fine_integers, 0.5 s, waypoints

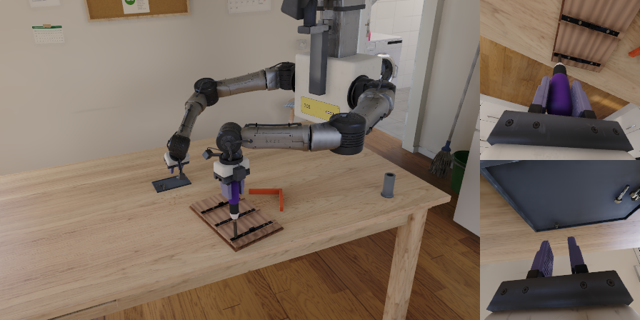R 590 -356 46, -7 -57 -82, 99 -12 0, 28. L 655 185 195, 1 0 -100, -100 -2 -1, 34. Base. Camera 1193 999 763, -52 -74 -43, -81 59 -4
59004,-35621,4596,20005,17677,-6248,2801,65507,18489,19503,-22409,21999,-124,3399,0,0,0

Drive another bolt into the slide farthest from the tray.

59031,-35611,4609,20005,17676,-6246,2801,65533,18448,18795,-22419,21996,-105,145,0,0,0
